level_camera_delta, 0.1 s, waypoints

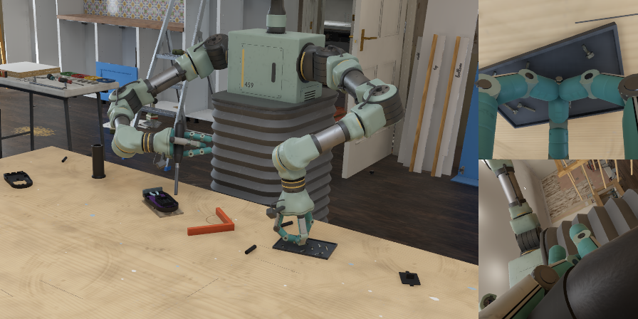R -91 503 1813, 99 -4 -10, 10 50 86, 27, tips 0 27 134, 15 13 156, -16 8 155. L 173 675 1498, 13 99 1, -96 12 27, 1, tips 0 9 131, 7 -4 131, -7 -4 131. Base. Camera 689, 1 29 96, 100 -3 0

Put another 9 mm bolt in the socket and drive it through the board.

R500499500500500500501t503508493i499495499m501495499 L491481505500500500499t500498498i497501498m503501498 B500500500
